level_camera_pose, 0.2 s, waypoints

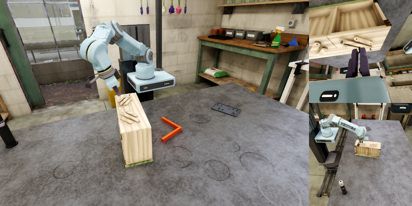R -169 302 662, 31 94 15, -38 -2 92, 6. Base. Camera 521, -1 48 88, 100 2 0
R458575415531594515462498592006 B500500500

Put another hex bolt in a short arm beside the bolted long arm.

R456578414531594516462497593000
